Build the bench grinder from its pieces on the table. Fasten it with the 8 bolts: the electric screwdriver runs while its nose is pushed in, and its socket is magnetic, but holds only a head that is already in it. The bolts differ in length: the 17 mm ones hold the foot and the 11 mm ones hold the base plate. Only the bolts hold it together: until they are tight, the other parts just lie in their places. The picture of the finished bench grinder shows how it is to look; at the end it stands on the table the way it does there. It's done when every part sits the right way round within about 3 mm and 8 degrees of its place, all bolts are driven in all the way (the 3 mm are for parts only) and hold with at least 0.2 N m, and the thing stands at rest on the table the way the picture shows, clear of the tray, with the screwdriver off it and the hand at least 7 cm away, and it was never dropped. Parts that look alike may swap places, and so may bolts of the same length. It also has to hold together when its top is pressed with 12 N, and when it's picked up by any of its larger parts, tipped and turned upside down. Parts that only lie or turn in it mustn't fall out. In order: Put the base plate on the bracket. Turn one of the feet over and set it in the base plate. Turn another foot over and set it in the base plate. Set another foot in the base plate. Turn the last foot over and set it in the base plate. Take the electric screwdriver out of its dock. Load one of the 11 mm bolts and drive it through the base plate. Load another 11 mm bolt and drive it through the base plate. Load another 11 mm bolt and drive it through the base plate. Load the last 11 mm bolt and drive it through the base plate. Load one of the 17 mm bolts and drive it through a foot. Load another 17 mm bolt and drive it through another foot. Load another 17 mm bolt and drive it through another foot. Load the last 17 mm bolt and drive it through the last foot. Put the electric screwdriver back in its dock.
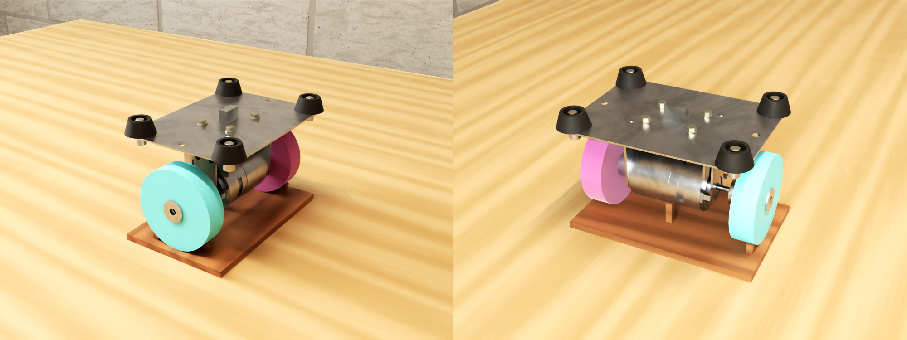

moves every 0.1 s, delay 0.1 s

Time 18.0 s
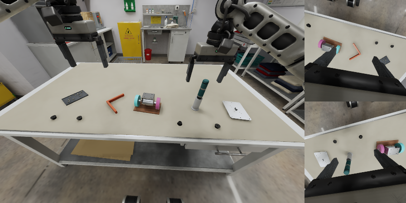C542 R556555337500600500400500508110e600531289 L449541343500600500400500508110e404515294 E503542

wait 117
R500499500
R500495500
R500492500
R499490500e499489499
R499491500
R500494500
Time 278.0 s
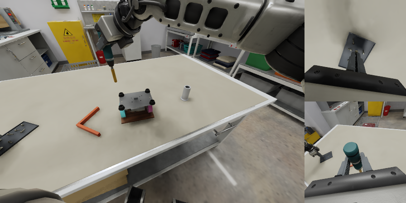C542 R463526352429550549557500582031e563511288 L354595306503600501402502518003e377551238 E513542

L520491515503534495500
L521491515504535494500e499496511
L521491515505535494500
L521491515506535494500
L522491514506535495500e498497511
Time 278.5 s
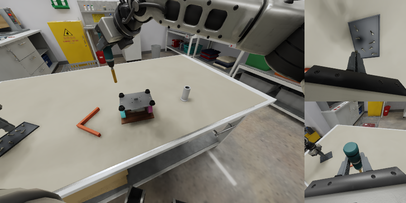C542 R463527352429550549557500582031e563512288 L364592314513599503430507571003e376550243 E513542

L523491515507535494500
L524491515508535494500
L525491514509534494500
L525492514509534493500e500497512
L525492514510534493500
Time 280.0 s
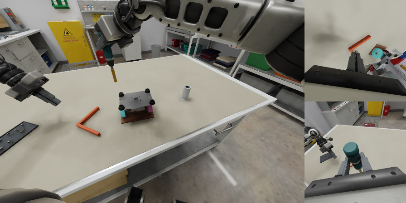C542 R463526352429550549557500582031e563511288 L405578335555583496578450537003e377537265 E513542

L527494512519528489500
L527495512520528488500
L528496511520527487500
L529495511521526487500
L529494511522525486500
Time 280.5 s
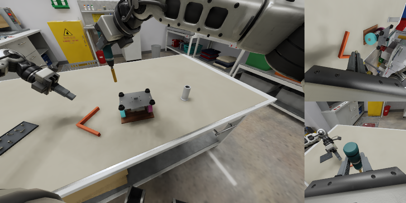C542 R463526352429550549557500582031e563511288 L420576341569571490568431476003e380533274 E513542

L529494511523524485500
L528495510524522485500
L528495510525521484500e510497518
L527495511525520483500
L527496511526519483500
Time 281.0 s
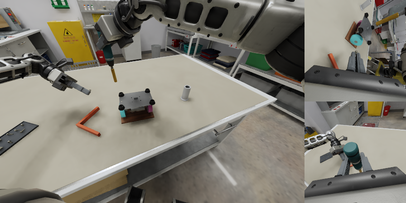C542 R463526352429550549557500582031e563511288 L435573346582555484527438426003e385530284 E513542

L528497510526517482500
L528496510527515481500
L527496510526513482500
L526497508523510484500
L526497505518508487500
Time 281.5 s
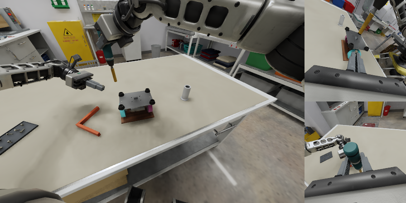C542 R463526352429550549557500582031e563511288 L450571351591534478485478404003e392533294 E513542

L525497501512505492500
L523497498506502495500
L519498496503501498500
L514498497e501496501
L509498498500500500500
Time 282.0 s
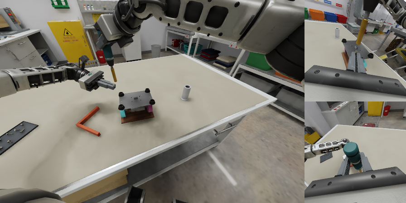C542 R463526352429550549557500582031e563511288 L462570352594524476475500403003e395536297 E513542

L504499498
L501499499
L500498500
hold
hold
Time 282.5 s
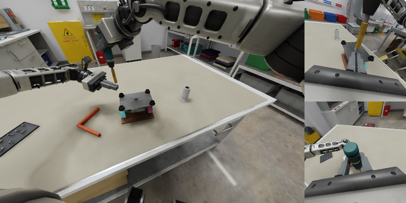C542 R463527352429550549557500582031e563512288 L466570351594524476475500403003e395536297 E513542

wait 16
L500498500
L501496500
L501495500
L500495500
L500495500
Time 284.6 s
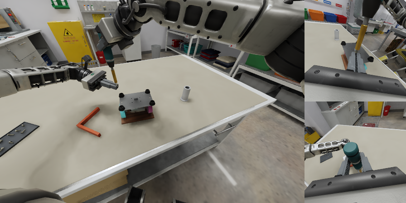C542 R463527352429550549557500582031e563512288 L466569351594524476475500403003e395536297 E513542

L500496500
L500496500
L500496500
hold
hold
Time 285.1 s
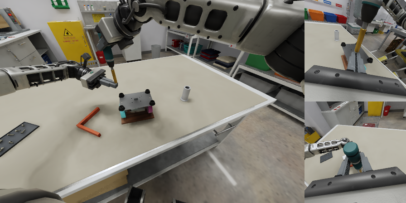C542 R463527352429550549557500582031e563512288 L466567351594525476475500403003e395535297 E513542

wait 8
L500498500
L500497500
L500496500
L500495499
L500495499
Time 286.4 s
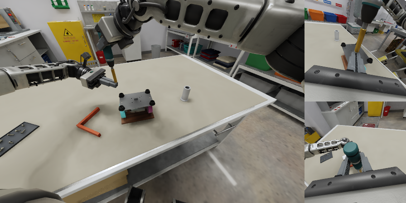C542 R463527352429550549557500582031e563512288 L466566351594525476475500403003e395535297 E513542

L501495500
hold
L500497500
hold
hold
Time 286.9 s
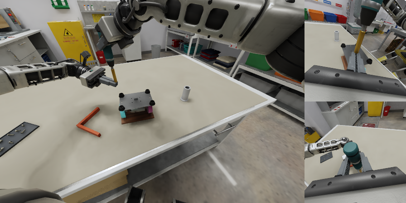C542 R463526352429550549557500582031e563511288 L466565351594525476475500403002e395535296 E513542

hold
hold
hold
hold
hold
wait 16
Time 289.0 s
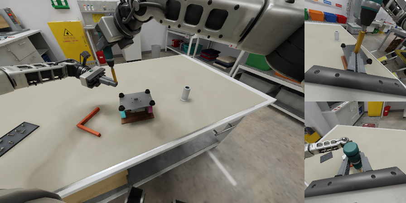C542 R463527352429550549557500582031e563512288 L466565351594525476475500403002e395535296 E513542

L500499500500500500514
L500500500500500500507
L500502500500500500505
L500505500
L499505500500500500518
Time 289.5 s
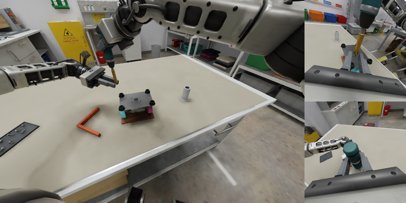C542 R463527352429550549557500582031e563512288 L466565351594525476475500403021e395535296 E513542

L497503500
R501499500 L496501500500500500531
R504500499 L496500500500500501500
R507503498 L498500500500500502516
R512506496 L503499498500500502500
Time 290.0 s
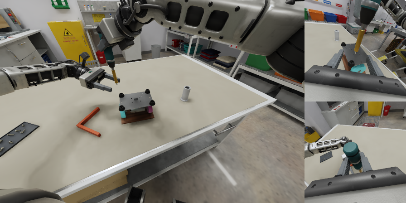C542 R464528352429550549557500582031e564512288 L464566351594525476475500403082e395535296 E513542

R516508494 L508499496501500503512
R520509494 L510499496501500504500
R520510494 L511498496501500504510
R520511495 L512499496501500504500
R518511495 L511499497501500503504
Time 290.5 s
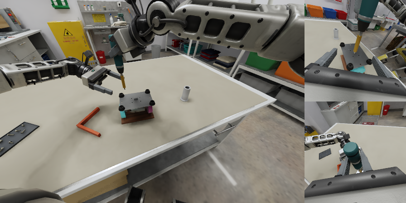C542 R473533349429550549557500582031e574513287 L469566349592531476475500403106e394534296 E513542

R514513495 L508499498500500502500
R509514496 L505499498500500501500
R505514498 L502500499500500501500
R502512500
R500509500
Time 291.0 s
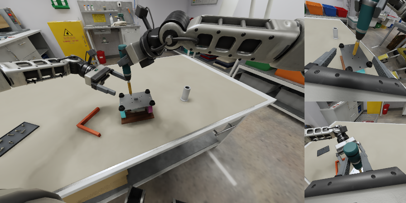C542 R479539347429550549557500582031e581516286 L472565348591534476475500403110e394533296 E513542

R500505500
hold
R500500500
hold
hold
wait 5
